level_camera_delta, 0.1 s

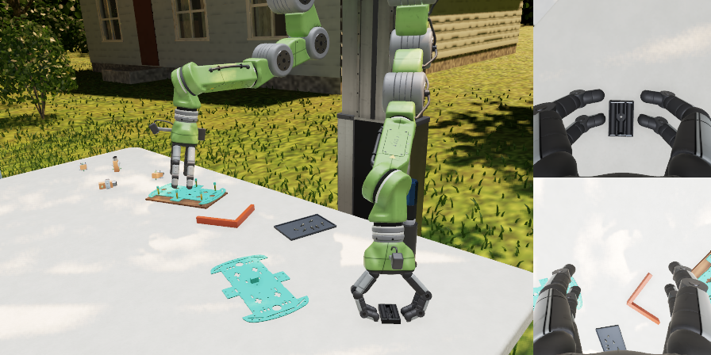R -247 378 1111, -18 98 -13, -24 9 97, 126, tips 18 -74 147, 18 74 147, -18 74 147, -18 -74 147. L 206 544 702, -3 93 -37, -100 0 9, 44, tips 18 30 131, 18 -30 130, -18 -30 130, -18 30 130. Base. Camera 550, -2 33 94, 100 5 0

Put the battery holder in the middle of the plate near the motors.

R500500499t500500500i500500500m500500500r500500500 L500503500500500500499t500498500i500500500m500500501r500500501 B500500500
